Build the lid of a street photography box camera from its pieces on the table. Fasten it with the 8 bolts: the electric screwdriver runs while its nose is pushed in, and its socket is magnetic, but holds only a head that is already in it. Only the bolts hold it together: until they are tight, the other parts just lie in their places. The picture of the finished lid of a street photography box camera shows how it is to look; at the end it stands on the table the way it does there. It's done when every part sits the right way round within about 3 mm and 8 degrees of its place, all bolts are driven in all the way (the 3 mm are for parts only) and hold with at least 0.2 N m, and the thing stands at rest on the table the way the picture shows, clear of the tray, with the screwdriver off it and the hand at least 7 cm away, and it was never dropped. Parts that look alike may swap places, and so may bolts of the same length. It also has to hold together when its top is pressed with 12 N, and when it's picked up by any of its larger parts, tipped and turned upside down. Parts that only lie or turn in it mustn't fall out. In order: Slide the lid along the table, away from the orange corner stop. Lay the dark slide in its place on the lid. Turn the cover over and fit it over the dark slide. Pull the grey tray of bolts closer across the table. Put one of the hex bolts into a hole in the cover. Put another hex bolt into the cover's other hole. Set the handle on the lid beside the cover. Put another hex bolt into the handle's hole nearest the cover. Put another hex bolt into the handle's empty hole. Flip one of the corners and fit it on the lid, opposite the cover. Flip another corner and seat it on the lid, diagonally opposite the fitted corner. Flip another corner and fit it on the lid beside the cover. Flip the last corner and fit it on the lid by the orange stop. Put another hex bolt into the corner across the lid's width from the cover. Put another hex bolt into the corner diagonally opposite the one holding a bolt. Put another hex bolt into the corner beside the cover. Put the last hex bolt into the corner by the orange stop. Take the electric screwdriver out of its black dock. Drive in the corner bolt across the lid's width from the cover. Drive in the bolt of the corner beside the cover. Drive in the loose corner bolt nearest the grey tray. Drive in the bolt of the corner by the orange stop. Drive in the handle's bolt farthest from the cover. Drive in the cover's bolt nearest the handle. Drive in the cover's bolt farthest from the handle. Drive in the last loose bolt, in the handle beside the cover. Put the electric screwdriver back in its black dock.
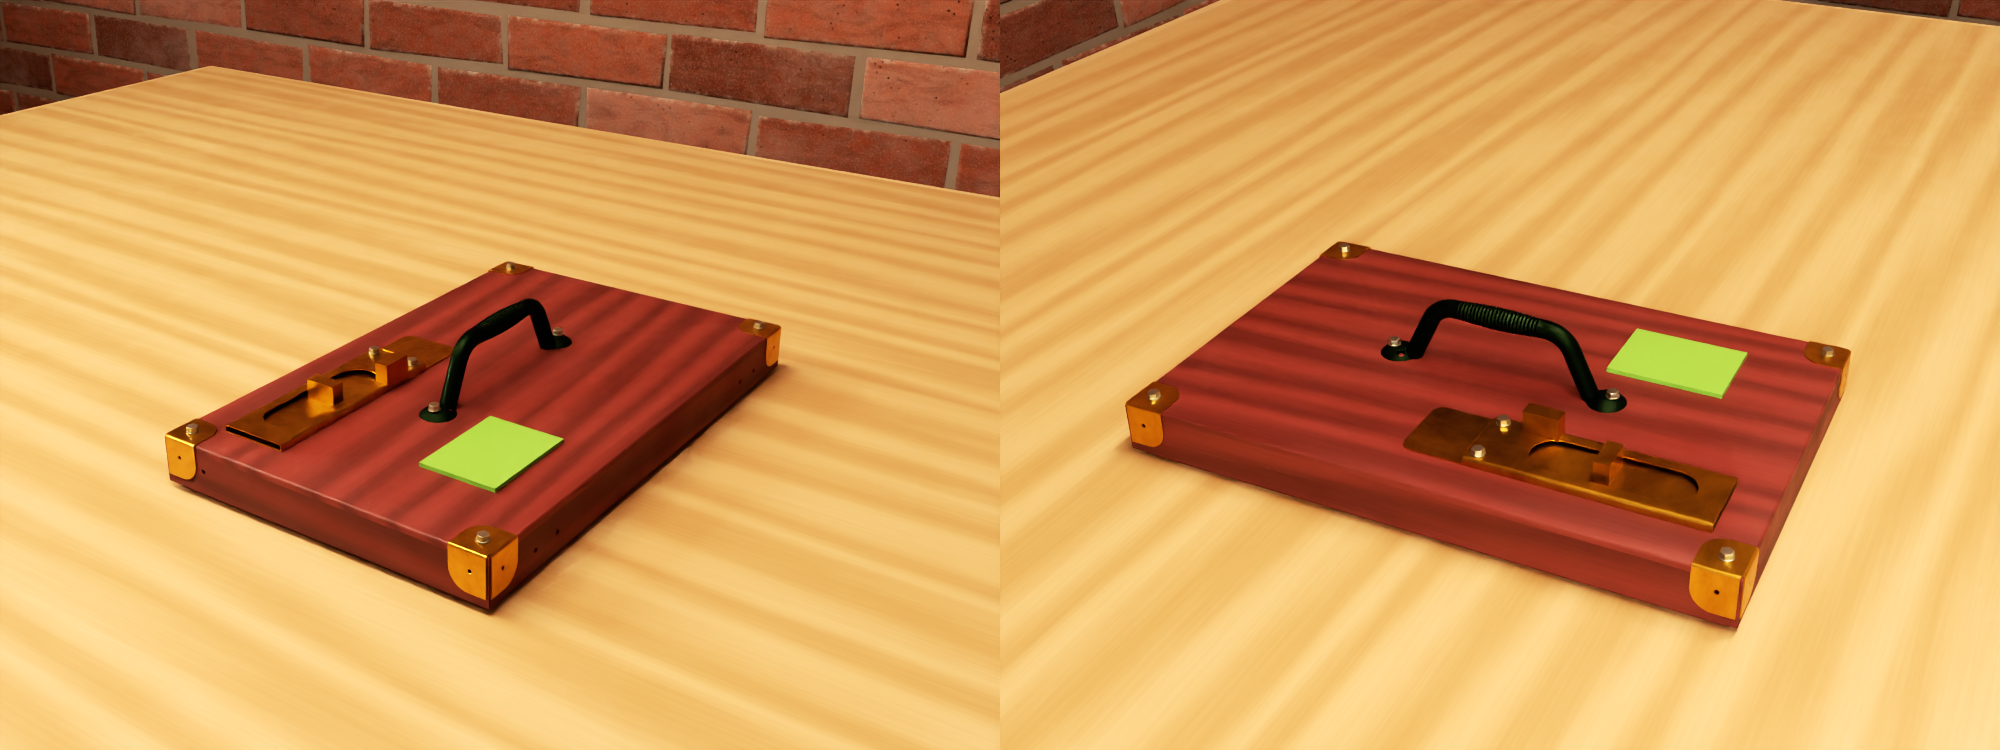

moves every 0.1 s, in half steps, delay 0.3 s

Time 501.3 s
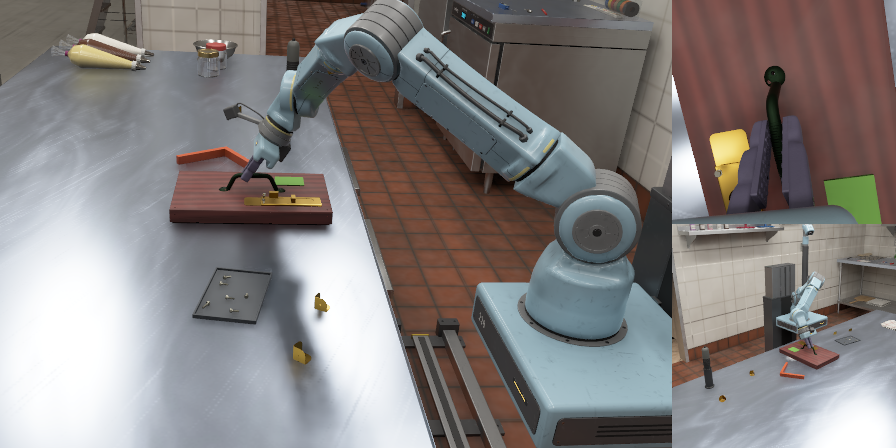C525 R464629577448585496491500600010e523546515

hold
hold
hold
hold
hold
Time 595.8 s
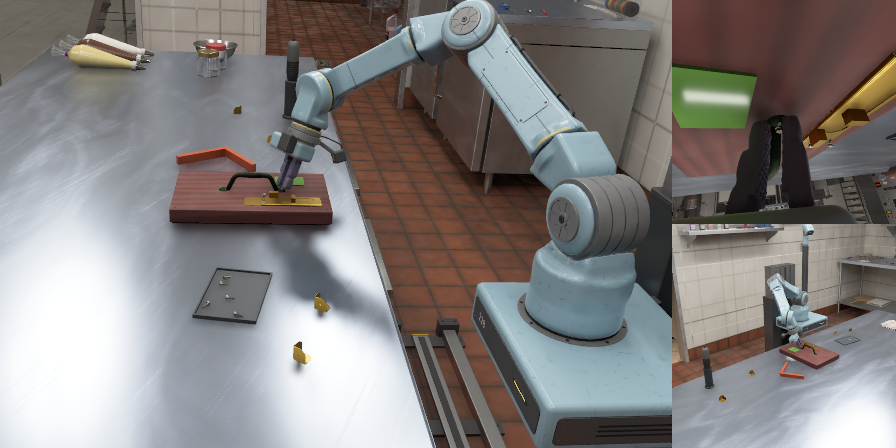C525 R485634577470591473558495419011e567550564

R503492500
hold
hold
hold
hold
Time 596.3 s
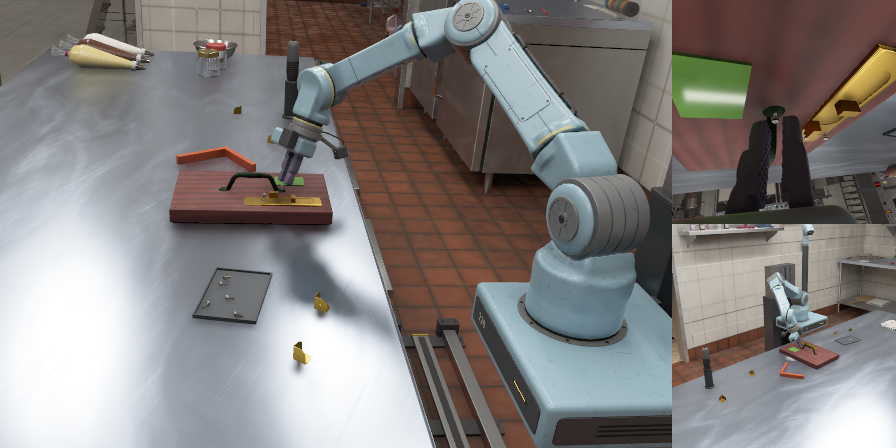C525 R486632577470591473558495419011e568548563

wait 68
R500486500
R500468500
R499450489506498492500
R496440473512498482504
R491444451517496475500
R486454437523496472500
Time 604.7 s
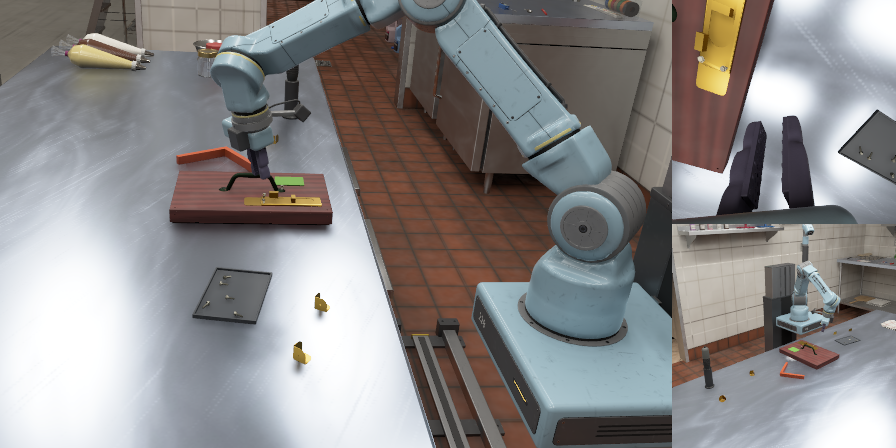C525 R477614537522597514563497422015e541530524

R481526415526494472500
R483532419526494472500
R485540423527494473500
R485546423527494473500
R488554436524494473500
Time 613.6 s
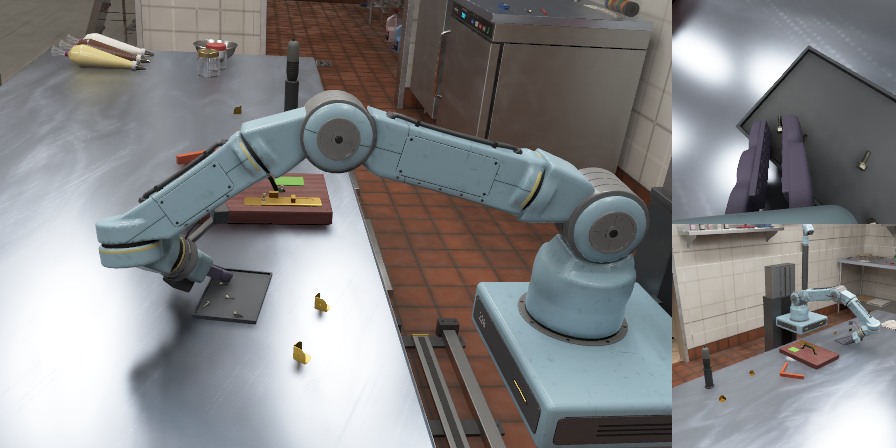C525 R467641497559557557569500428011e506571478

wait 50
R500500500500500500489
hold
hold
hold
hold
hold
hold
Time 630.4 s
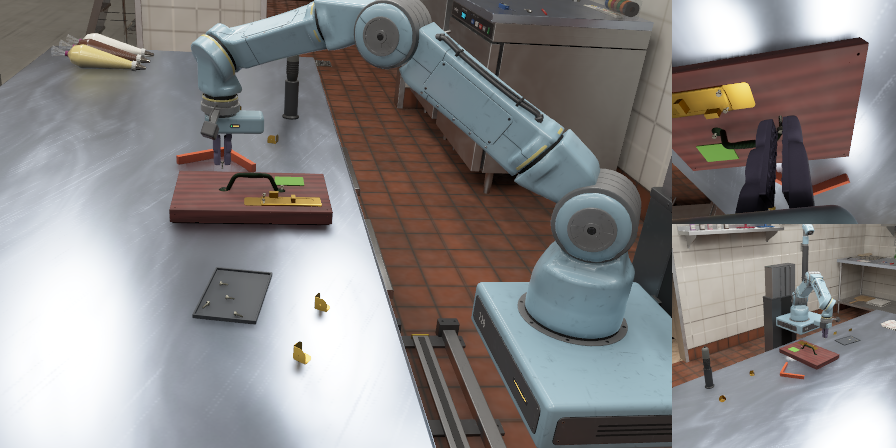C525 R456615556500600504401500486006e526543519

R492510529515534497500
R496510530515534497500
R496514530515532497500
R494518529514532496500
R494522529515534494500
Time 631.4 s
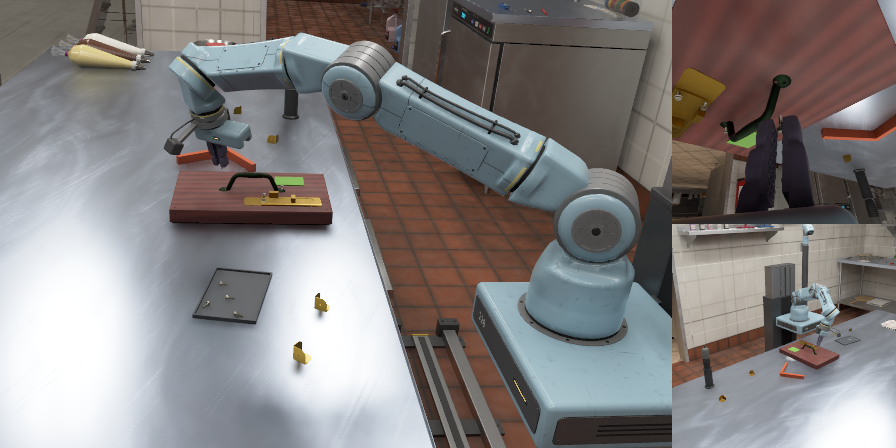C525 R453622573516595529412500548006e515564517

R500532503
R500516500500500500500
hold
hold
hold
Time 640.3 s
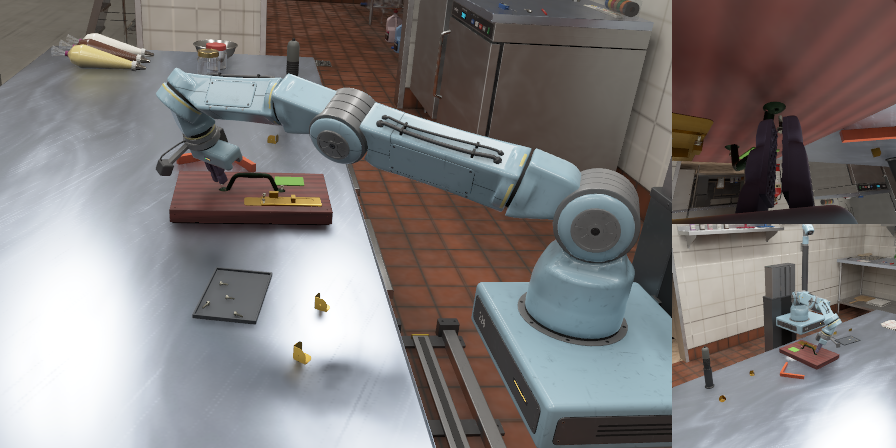C525 R452631575526591531422500563006e512582521

R500504500
hold
R501504498
R500504500
R500506500
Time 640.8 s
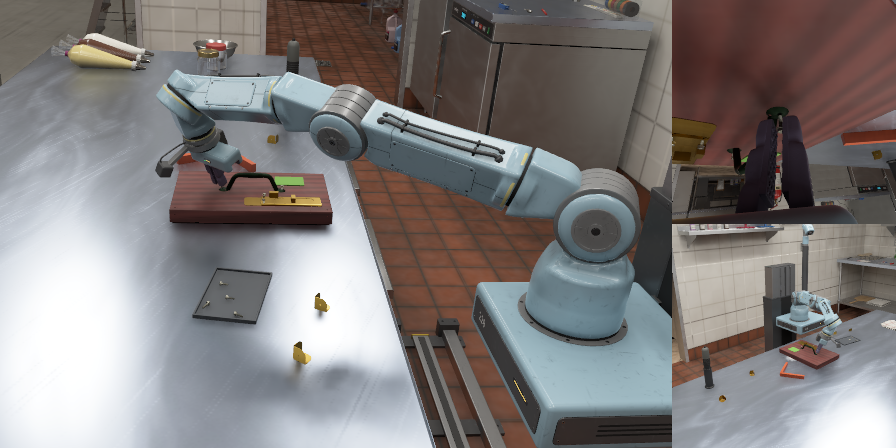C525 R452632574525592531422500563006e511581520

R500500500
hold
hold
hold
hold
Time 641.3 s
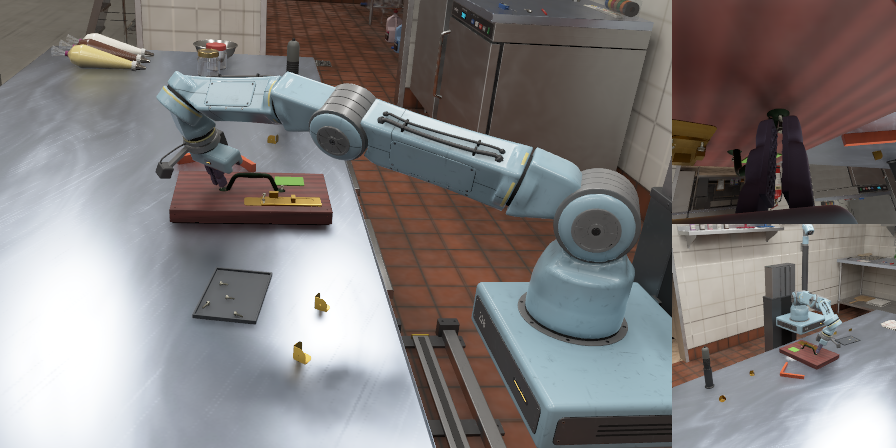C525 R452633574525592531422500563006e511580520

hold
hold
hold
hold
hold
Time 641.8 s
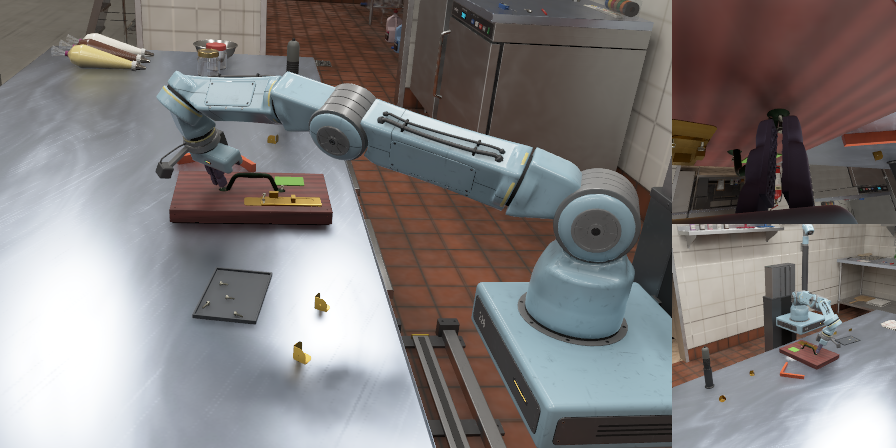C525 R452633574525592531422500563006e511580520

hold
hold
hold
hold
hold
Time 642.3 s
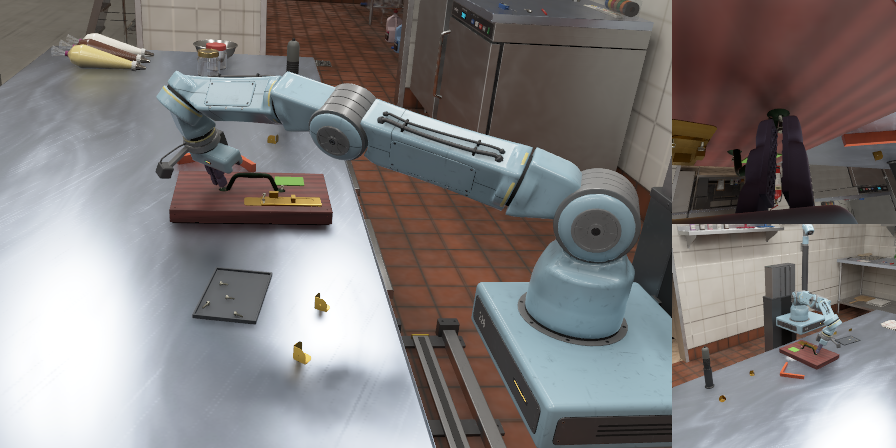C525 R452633574525592531422500563006e511580520

hold
hold
hold
hold
hold
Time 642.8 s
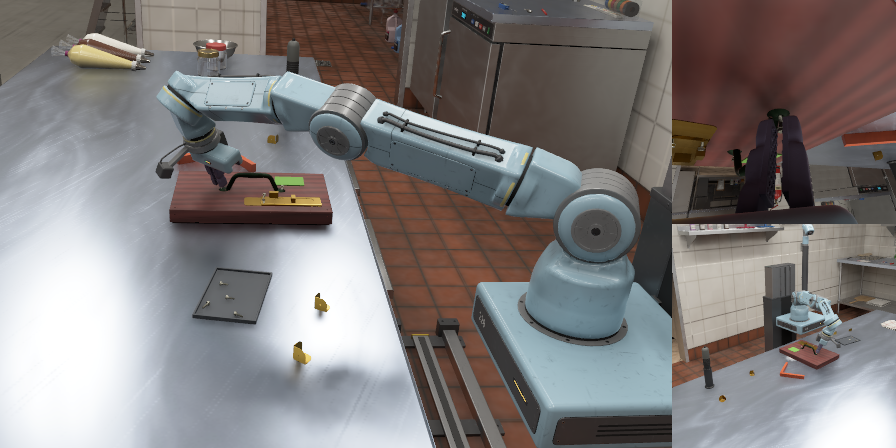C525 R452633574525592531422500563006e511580520

hold
hold
hold
hold
hold
hold
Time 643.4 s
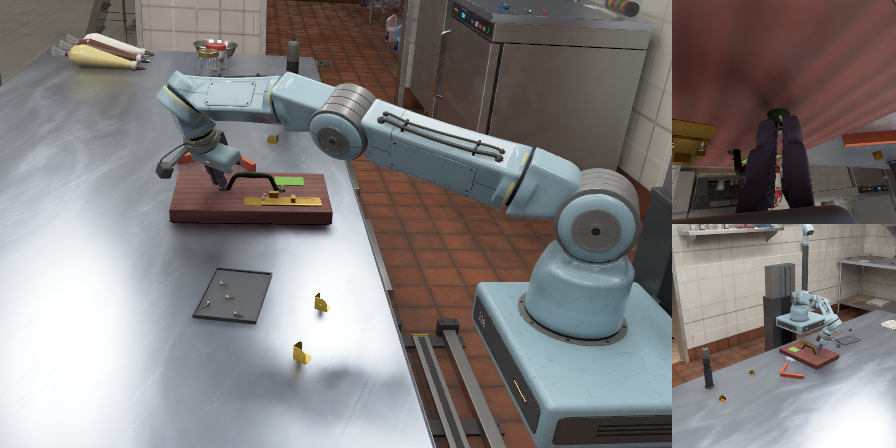C525 R452633574525592531422500563006e511580520

hold
hold
hold
hold
hold
hold
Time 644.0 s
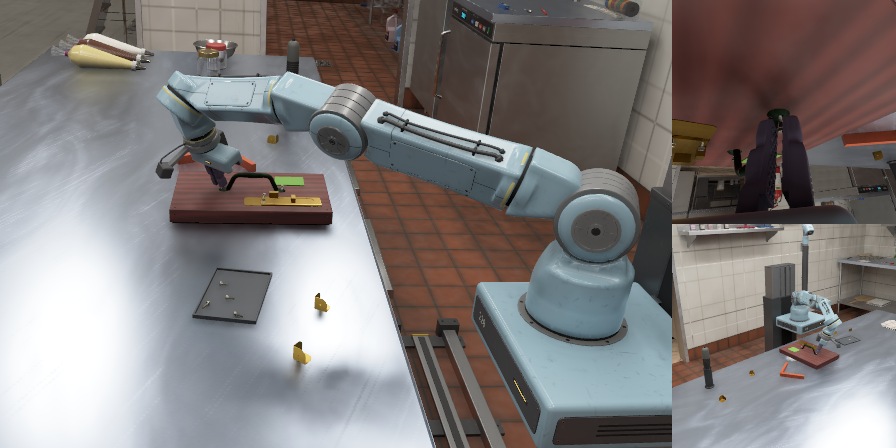C525 R452633574525592531422500563006e511580520

hold
hold
hold
hold
hold
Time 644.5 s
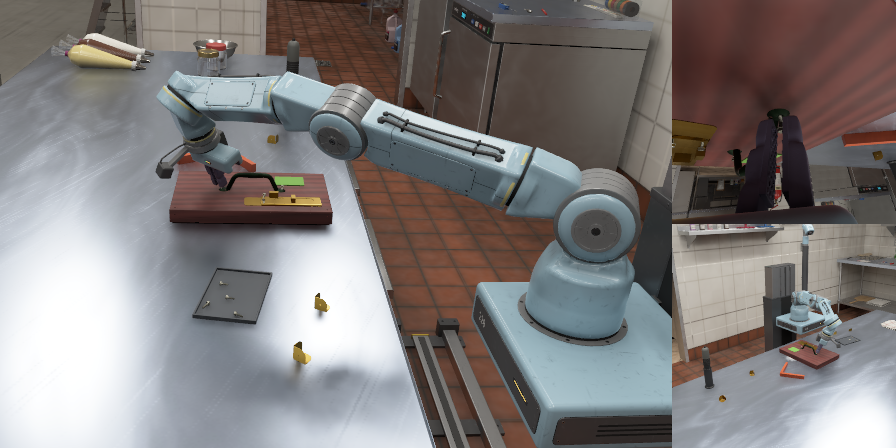C525 R452633574525592531422500563006e511580520

hold
hold
hold
hold
hold
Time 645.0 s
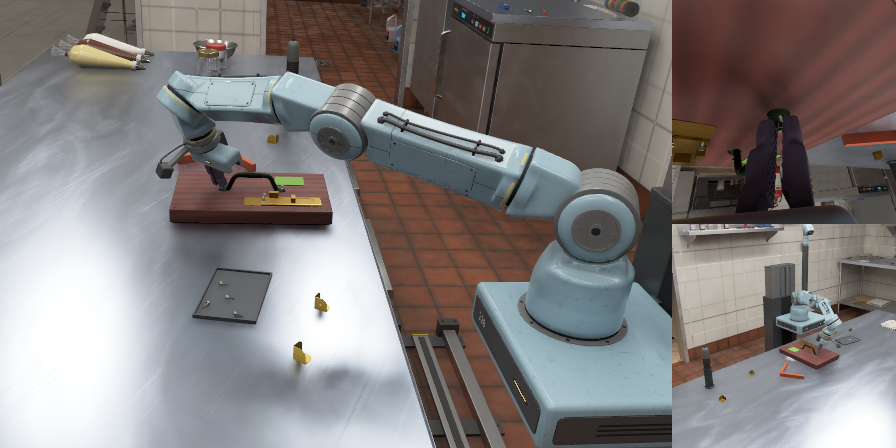C525 R452633574525592531422500563006e511580520

hold
hold
hold
hold
hold
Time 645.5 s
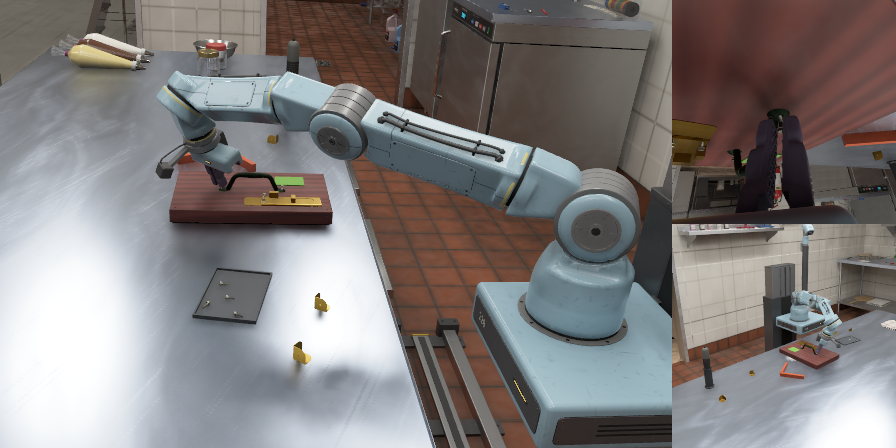C525 R452633574525592531422500563006e511580520

hold
hold
hold
hold
hold
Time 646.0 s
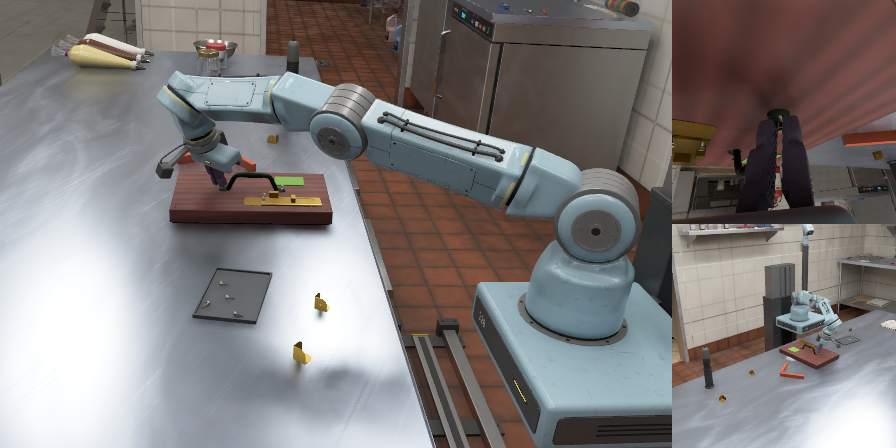C525 R452633574525592531422500563006e511580520

hold
hold
hold
hold
hold
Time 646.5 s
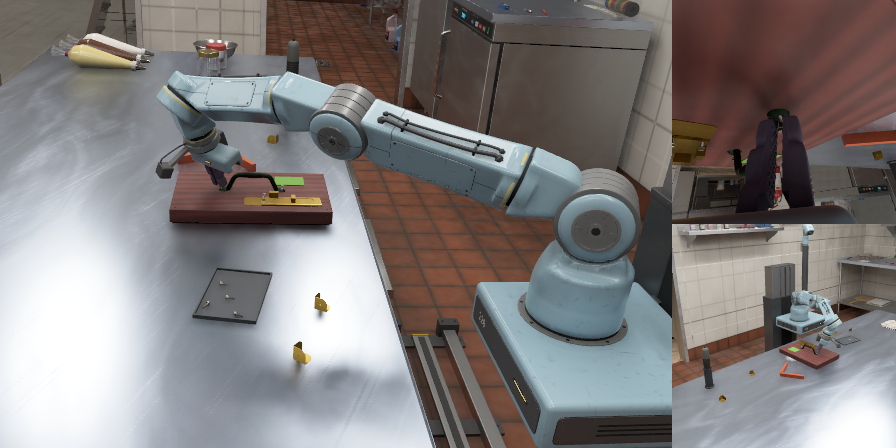C525 R452633574525592531422500563006e511580520

hold
hold
hold
hold
hold
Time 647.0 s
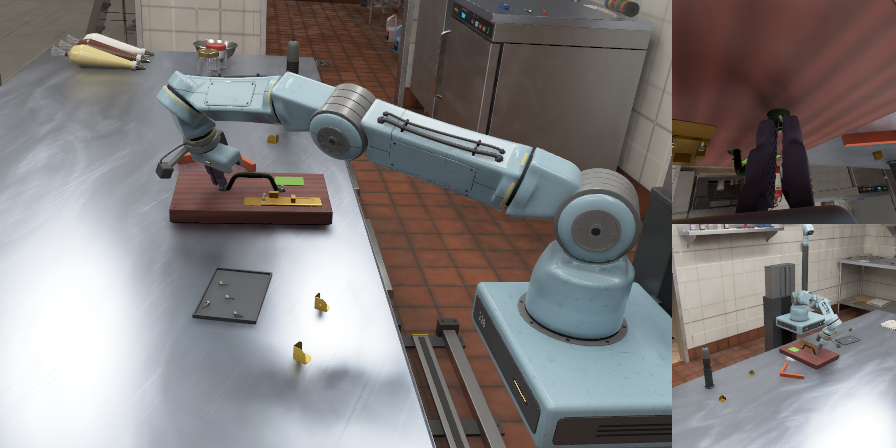C525 R452633574525592531422500563006e511580520

hold
hold
hold
hold
hold
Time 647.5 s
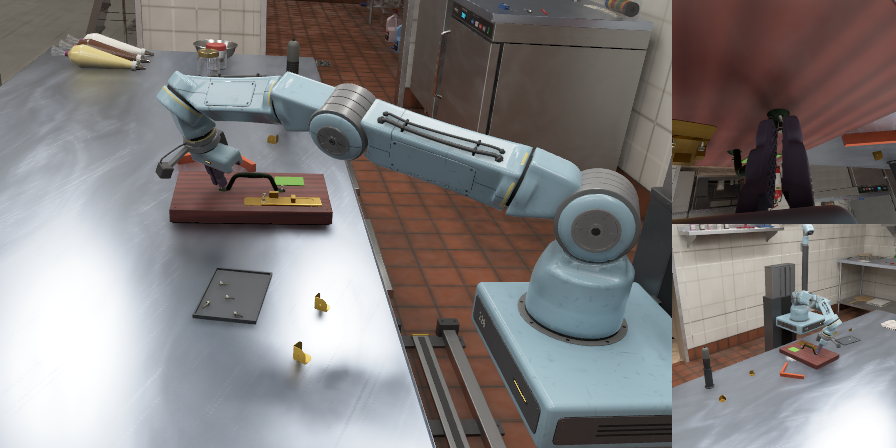C525 R452633574525592531422500563006e511580520

hold
hold
hold
hold
hold
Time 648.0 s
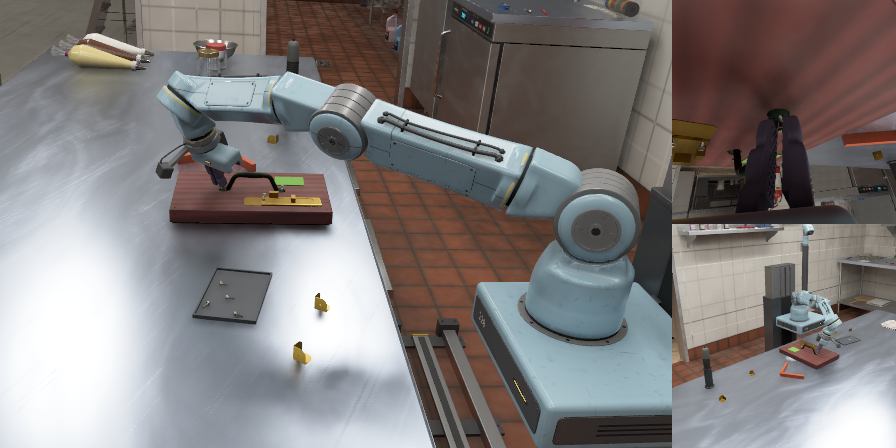C525 R452633574525592531422500563006e511580520

hold
hold
hold
hold
hold
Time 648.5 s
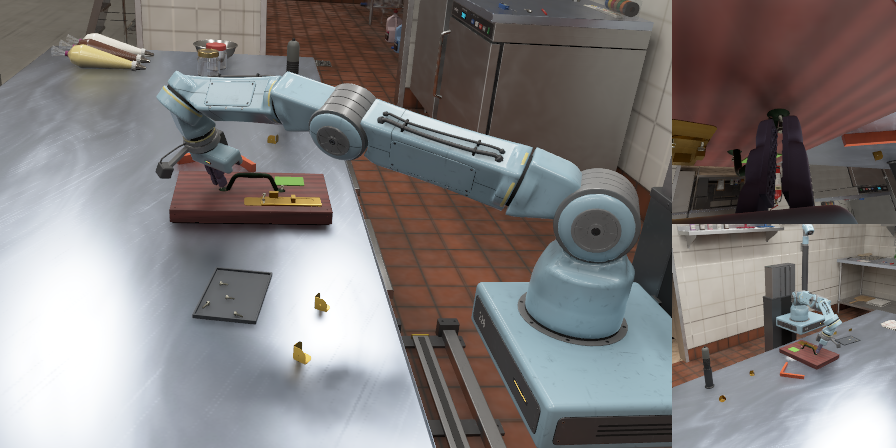C525 R452633574525592531422500563006e511580520

hold
hold
hold
hold
hold
hold
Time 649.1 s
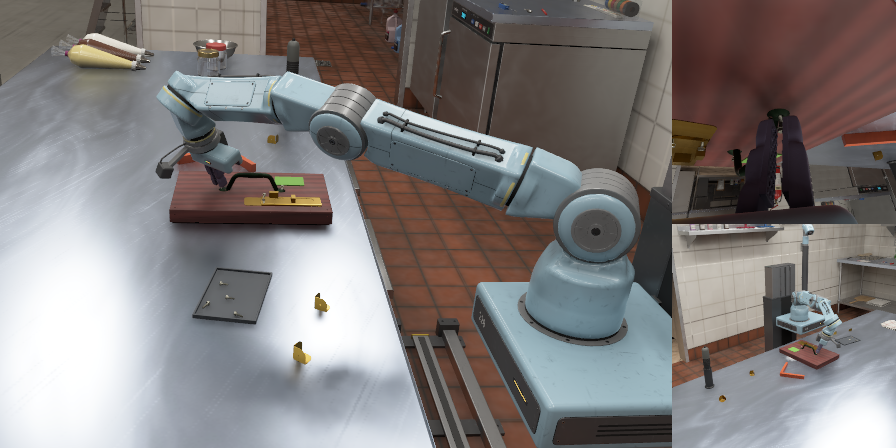C525 R452633574525592531422500563006e511580520

hold
hold
hold
hold
hold
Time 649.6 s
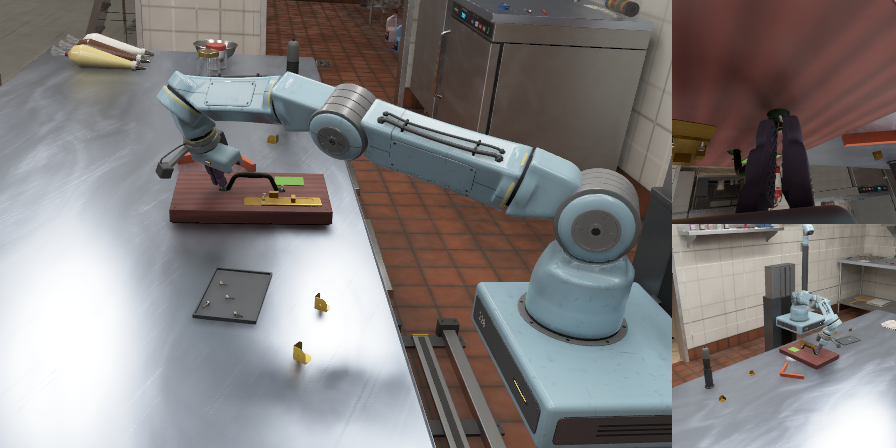C525 R452633574525592531422500563006e511580520

hold
hold
hold
R500502503
hold
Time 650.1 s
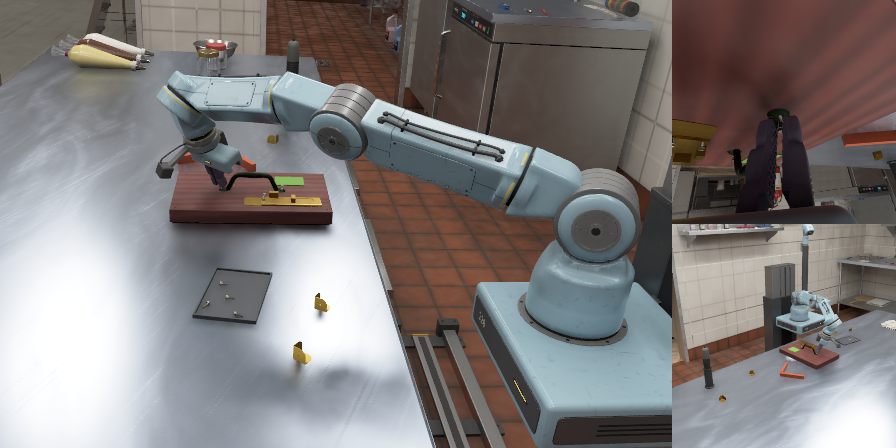C525 R452633574525592531422500563006e511580520

R500502503
hold
R502500501
hold
R500500497
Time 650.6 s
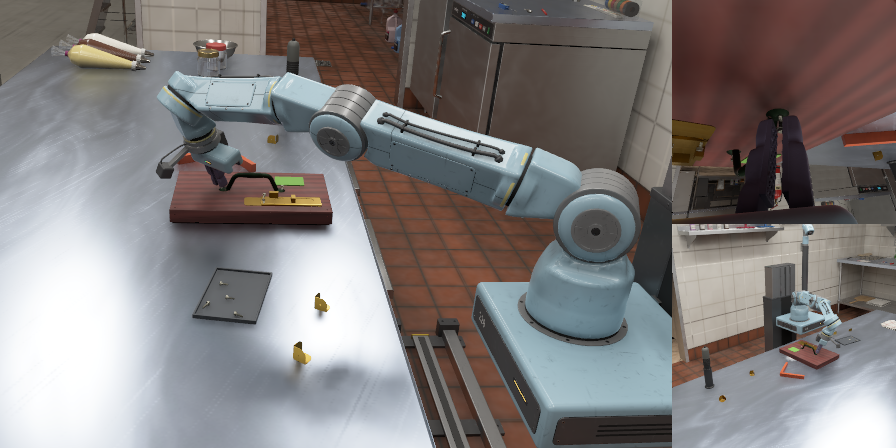C525 R452633575525592531422500563006e511581521

R498500499
R497500500
hold
R499502502
hold
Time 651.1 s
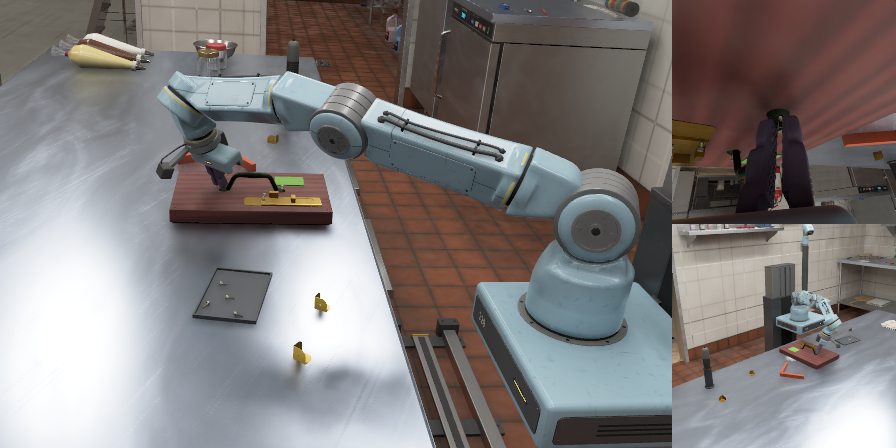C525 R452633574525592531422500563006e511580520

hold
hold
hold
hold
hold
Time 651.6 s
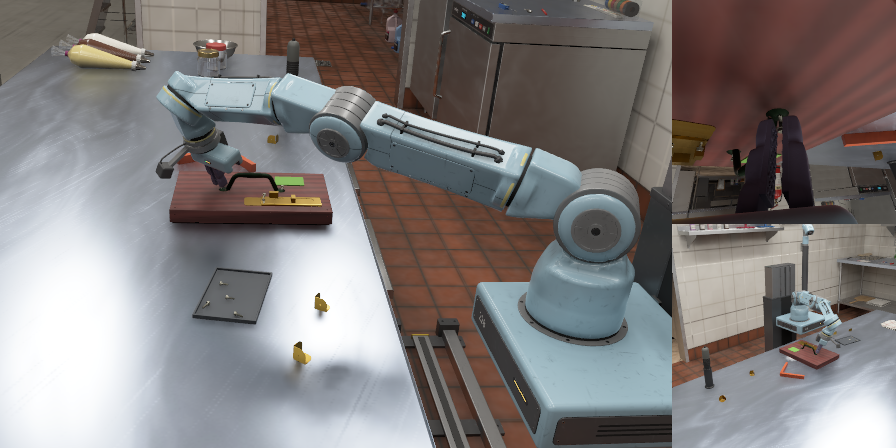C525 R452633574525592531422500563006e511581521

hold
hold
hold
hold
R500504500
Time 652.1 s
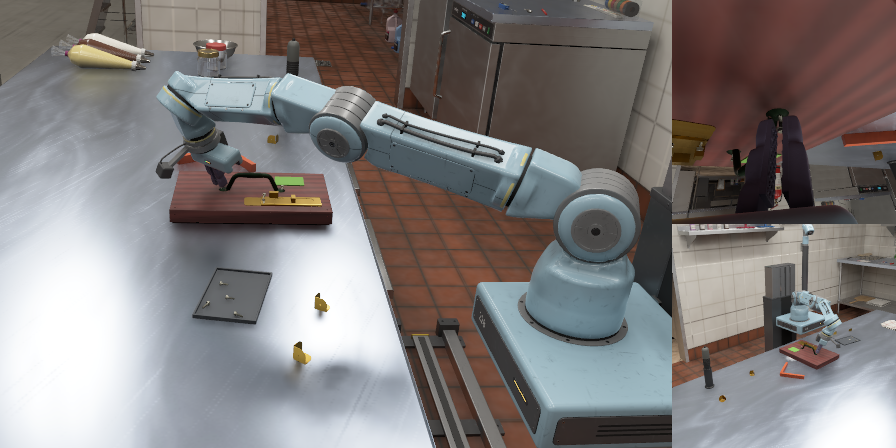C525 R452633575525592531422500563006e511581521

hold
R500504500
R500500500
hold
hold
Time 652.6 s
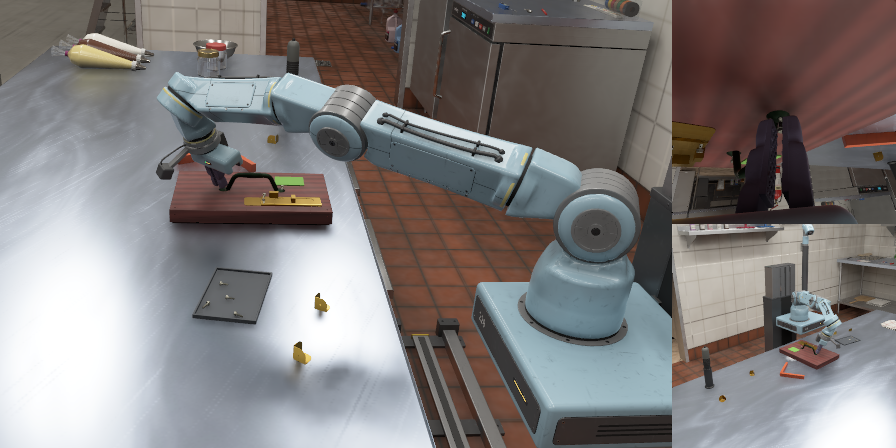C525 R452633574525592531422500563006e511581520

hold
hold
hold
hold
hold
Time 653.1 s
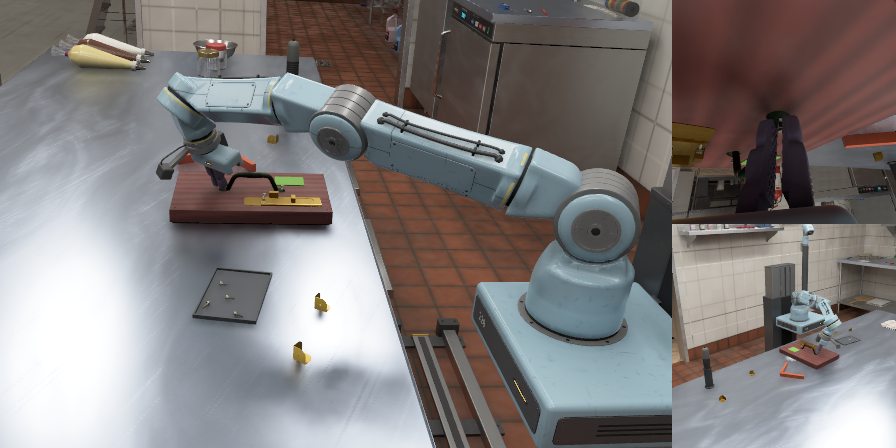C525 R452633574525592531422500563006e511581520

hold
hold
hold
hold
hold
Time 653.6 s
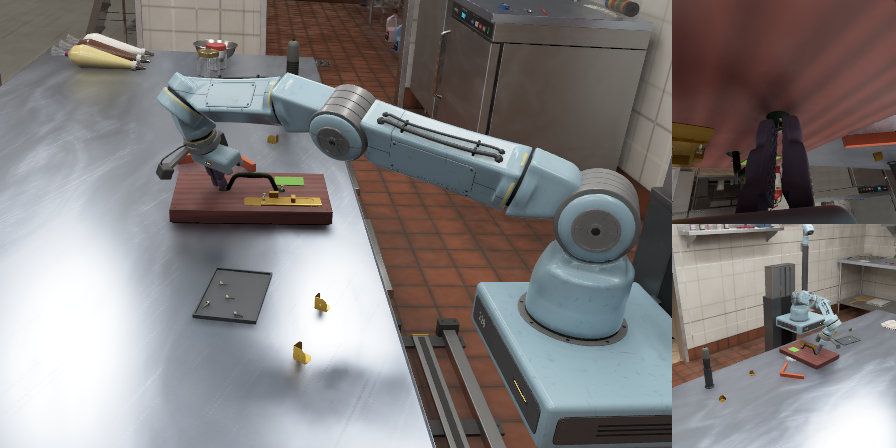C525 R452633574525592531422500563006e511581520

hold
hold
hold
hold
hold
